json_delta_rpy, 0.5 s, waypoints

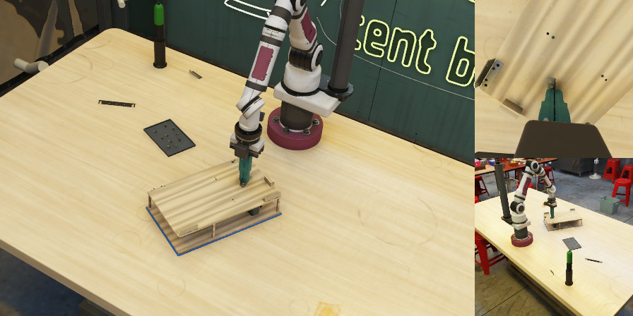R 338 16 82, 0 0 -100, 6 -100 0, 0. Camera 1498 624 1301, -66 -36 -66, -52 85 5

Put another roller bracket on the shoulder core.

{"arm": {"position": {"x": -1.2, "y": -1.1, "z": 14.2}, "rotation": {"roll": 0.0, "pitch": -0.3, "yaw": 0.0}}}
